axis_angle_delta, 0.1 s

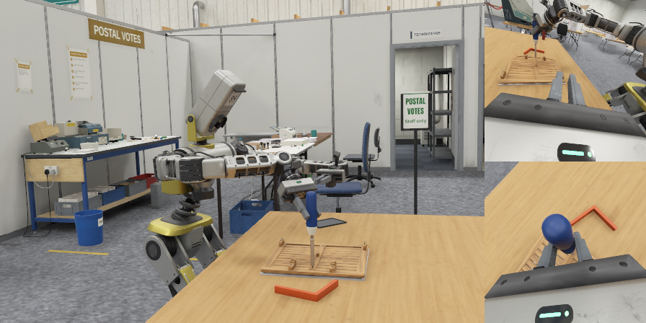R 643 -239 186, 65 -32 -68, -45 -89 0, 33. L 452 222 205, 0 -100 -9, -100 0 -1, 12. Base. Camera 1326 -1593 529, -56 82 -12, 83 56 -4

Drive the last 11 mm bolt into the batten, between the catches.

right position: -0.1 -0.1 0.0; rotation: -0.79 -0.62 0.03 0.2; gripper: 2.4
left position: 0.0 0.0 0.0
base: 0.0 0.0 0.0
